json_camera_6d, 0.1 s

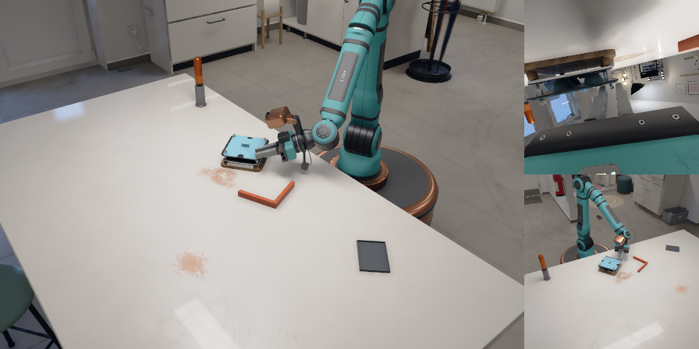R -10 -71 1633, -95 24 19, -2 58 -81, 16. Base. Camera 1691, 0 -82 -57
{"arm": {"position": [-0.010, -0.071, 1.633], "rotation": [0.309, 0.778, 0.547, -0.018, 0.580, -0.814], "gripper": 0.016}, "base": [0.000, 0.000, 0.000]}

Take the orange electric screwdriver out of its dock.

{"arm": {"position": [-0.010, -0.080, 1.628], "rotation": [0.309, 0.779, 0.546, -0.019, 0.579, -0.815], "gripper": 0.016}, "base": [0.000, 0.000, 0.000]}
